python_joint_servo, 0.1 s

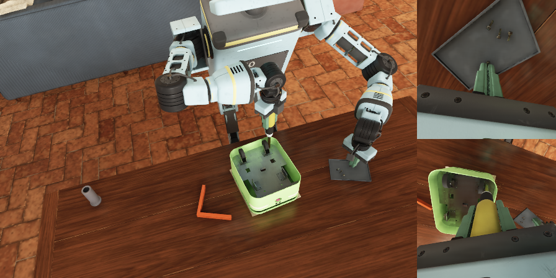R joints 126 22 -96 116 101 -84 63, 381 -41 1010, 0 0 -100, -49 87 0, 36. L joints 71 42 -62 92 60 -89 154, 502 266 775, 0 0 -100, -93 -37 0, 2. Torso joints 439. Base. Camera 1095 -323 1862, -64 5 -77, 23 97 -13
right.servo_j([2.196, 0.380, -1.667, 2.016, 1.758, -1.472, 1.098])
right.gripper.move(0.036)
left.servo_j([1.232, 0.730, -1.074, 1.601, 1.046, -1.547, 2.689])
left.gripper.move(0.002)
torso.move(0.439)
base.move(0.000, 0.000, 0.000)

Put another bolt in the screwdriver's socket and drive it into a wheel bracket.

right.servo_j([2.186, 0.381, -1.675, 2.021, 1.743, -1.463, 1.101])
right.gripper.move(0.026)
left.servo_j([1.232, 0.729, -1.075, 1.598, 1.046, -1.546, 2.687])
left.gripper.move(0.000)
